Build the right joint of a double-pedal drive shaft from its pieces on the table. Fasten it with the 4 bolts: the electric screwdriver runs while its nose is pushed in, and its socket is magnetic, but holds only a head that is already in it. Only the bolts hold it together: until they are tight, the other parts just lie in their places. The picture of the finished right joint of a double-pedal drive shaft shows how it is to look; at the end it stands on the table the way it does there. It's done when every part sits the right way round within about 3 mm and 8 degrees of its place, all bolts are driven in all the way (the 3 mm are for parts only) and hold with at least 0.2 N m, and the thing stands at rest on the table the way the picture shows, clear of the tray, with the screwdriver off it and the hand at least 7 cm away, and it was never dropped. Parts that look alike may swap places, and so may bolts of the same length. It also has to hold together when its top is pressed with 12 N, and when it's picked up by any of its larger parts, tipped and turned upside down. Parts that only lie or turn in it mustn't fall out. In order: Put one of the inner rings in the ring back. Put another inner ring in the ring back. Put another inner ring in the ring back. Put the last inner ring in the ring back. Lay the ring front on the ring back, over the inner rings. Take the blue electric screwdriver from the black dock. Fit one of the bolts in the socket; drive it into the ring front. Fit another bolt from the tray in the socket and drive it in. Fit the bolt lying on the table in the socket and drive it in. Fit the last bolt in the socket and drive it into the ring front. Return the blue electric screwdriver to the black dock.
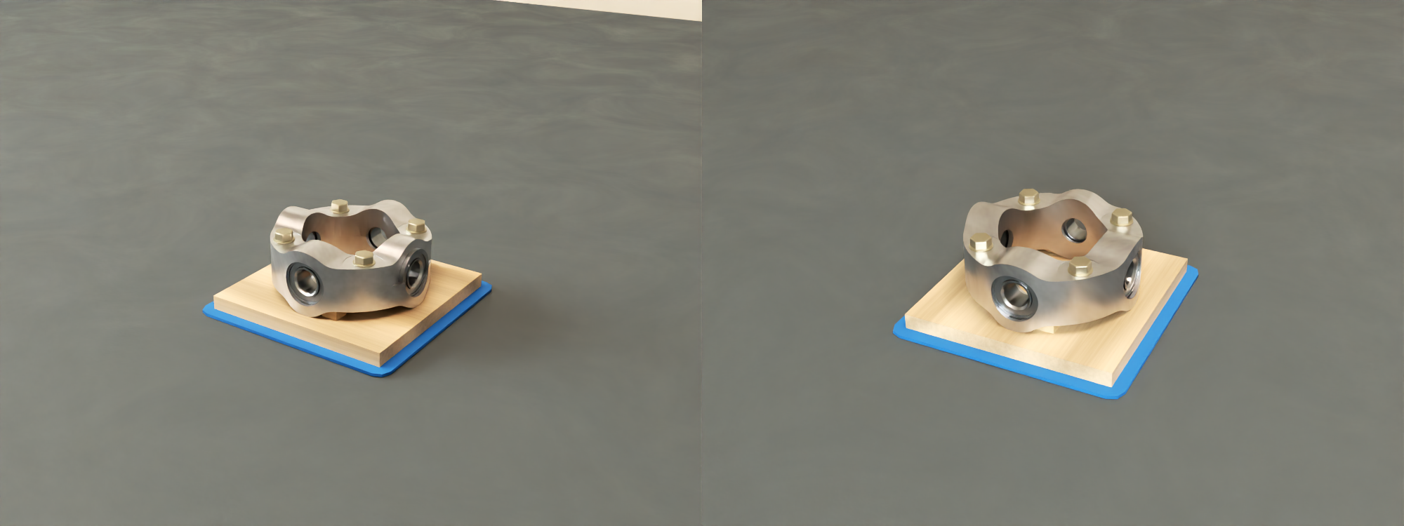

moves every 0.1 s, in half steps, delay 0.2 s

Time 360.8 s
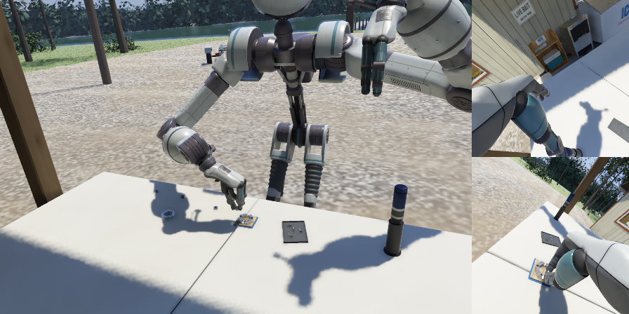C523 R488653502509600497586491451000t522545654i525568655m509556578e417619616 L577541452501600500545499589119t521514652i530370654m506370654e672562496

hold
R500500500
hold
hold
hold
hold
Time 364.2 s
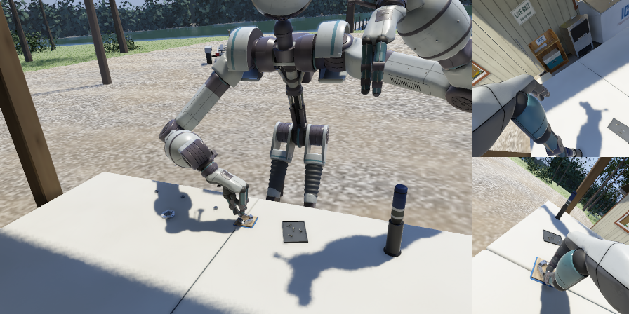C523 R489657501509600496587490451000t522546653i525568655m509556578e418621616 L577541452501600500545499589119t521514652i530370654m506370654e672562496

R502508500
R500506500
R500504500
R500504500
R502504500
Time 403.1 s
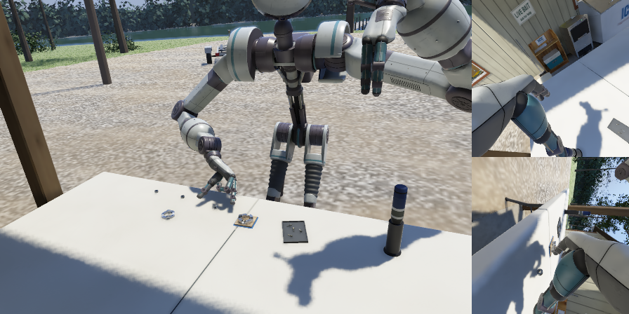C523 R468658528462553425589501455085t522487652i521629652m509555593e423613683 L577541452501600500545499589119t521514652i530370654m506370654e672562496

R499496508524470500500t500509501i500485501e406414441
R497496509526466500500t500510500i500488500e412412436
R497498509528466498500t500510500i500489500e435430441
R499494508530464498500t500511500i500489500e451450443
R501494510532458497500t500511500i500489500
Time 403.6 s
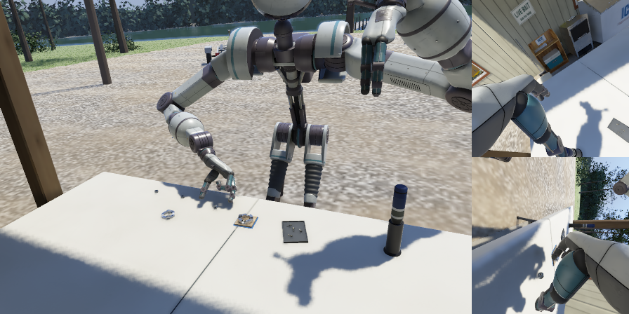C523 R468657530477565428597507476064t522498653i522610654m509555593e408600674 L577541452501600500545499589119t521514652i530370654m506370654e672562496

R501494510534456497500t500511500i500489500
R501494506536456499500t499511500i500490500
R503494504536456499500t500511500i501489500
R502494502536456499500t500511500i501489500
R502494502536456499500t500510500i500496500
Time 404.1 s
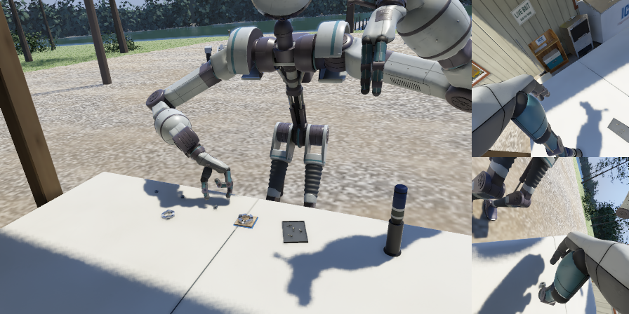C523 R470657533504586449598507520037t521516653i522592654m509555593e399594654 L577541452501600500545499589119t521514652i530370654m506370654e672562496

R502496502536458499500t499510500i500496500
R505496505535458503500t499510500i500497500
R512494514533458505500t500500499
R509492503530458510500t501503499i501492499m500500497e511502395
R494494473527458516500t501507498i501490498m500499496
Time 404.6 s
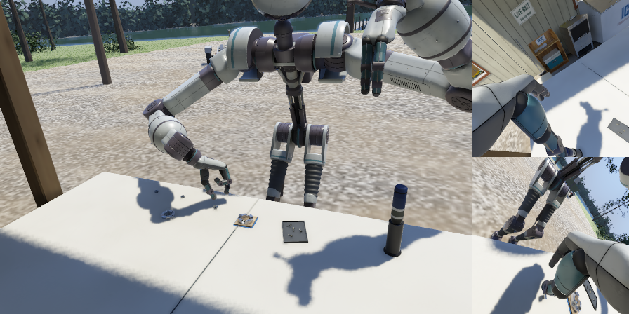C523 R472656537518596481582495556019t521530653i523584654m509555593e401600630 L577541452501600500545499589119t521514652i530370654m506370654e672562496

R480494446525458518500t501509499i501490498
R476498435523462519500t501507499m500500496e524480361
R477502443517470516500t500504500i500498500m500500496e513460387
R484510462508484511500t499496501i498510502m500500503e507468428
R491514481503494506500t499495502m500499505
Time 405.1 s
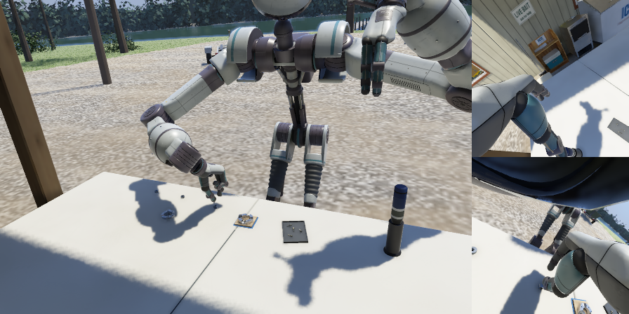C523 R468655527509600504561491579006t522537652i524573653m509554587e405598603 L577541452501600500545499589119t521514652i530370654m506370654e672562496

hold
Rm499501503
Ri500501500
hold
hold
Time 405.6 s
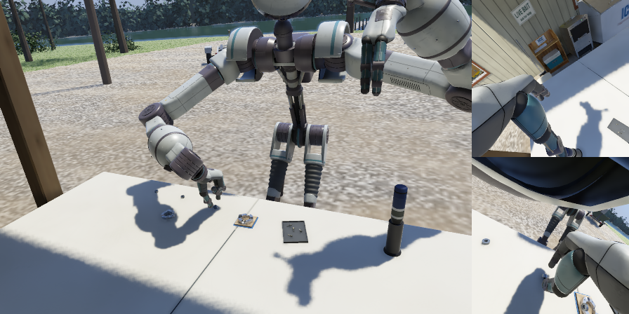C523 R466657524505600507557491581016t521532653i523583655m508554593e406594594 L577541452501600500545499589119t521514652i530370654m506370654e672562496

hold
hold
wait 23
R500504500e497492496
R500512500
R500518498e497488494
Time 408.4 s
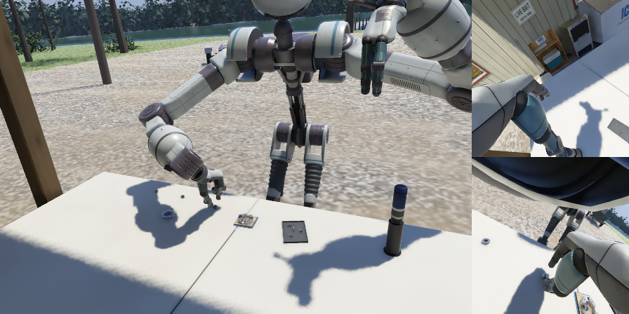C523 R466657523505600507557491581016t521532654i523583655m508555593e406594594 L577541452501600500545499589119t521514652i530370654m506370654e672562496

R502522500
R500516500e497490494
R501514504
R500506500t500504500i500498500
Rt500506500i500496500
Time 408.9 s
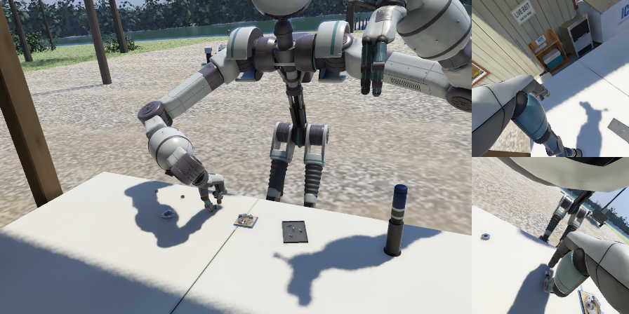C523 R466662523505600507557491581016t521532654i523583655m508555593e405592593 L577541452501600500545499589119t521514652i530370654m506370654e672562496

R500502502
R500502502t500506499i500496500
Rt500506499i500496500
Rt500505500i500496500
Ri501496500
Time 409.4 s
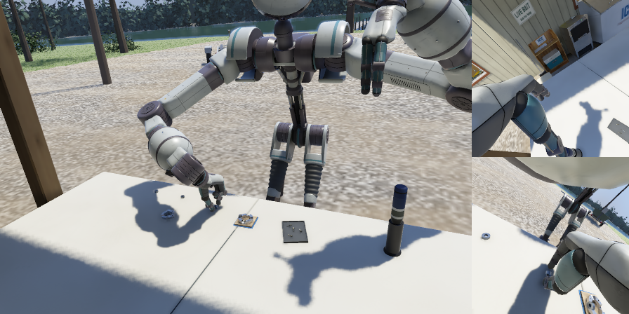C523 R466662524505600507557492581006t521540653i523578655m508555593e405592593 L577541452501600500545499589119t521514652i530370654m506370654e672562496

Rt500503500i500495500
Rt500505500i500496500
Rt500505500i500495500
Rt500504500i501495500
Rt500505500i501495500
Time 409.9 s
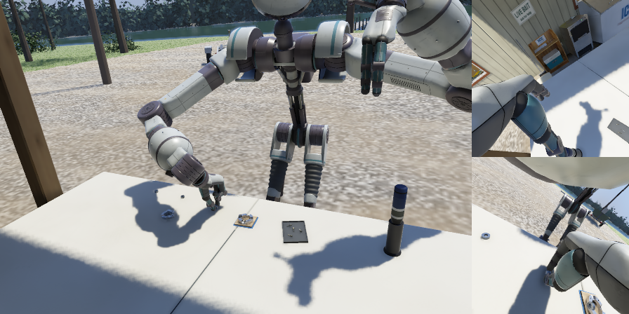C523 R466662524505600507557492581000t521545653i524573655m508555593e405592593 L577541452501600500545499589119t521514652i530370654m506370654e672562496

Rt500503499i500498499
Rt501507498i501495498m501500497
Rt501509497i501493497m501499496
Rt501508497
Rt501509497i501491497m500500496
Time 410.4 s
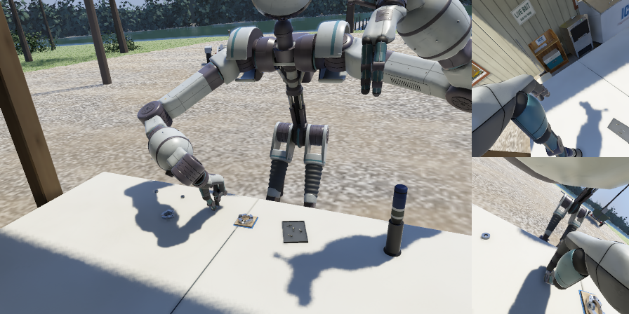C523 R466662524505600507557491581000t521547653i524570655m509555591e405592593 L577541452501600500545499589119t521514652i530370654m506370654e672562496

Rm500500496
Rm500500496
Rm500500496
Rm500500496
Rm500500496
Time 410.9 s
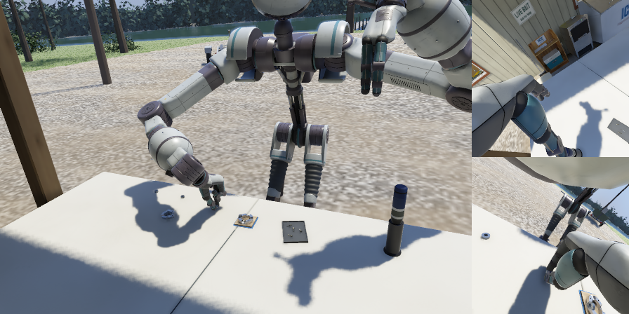C523 R466662524505600507557491581000t521548653i524570655m509554585e405592593 L577541452501600500545499589119t521514652i530370654m506370654e672562496

Rm500500496
Rm500501497
hold
Rm500501499
hold
hold
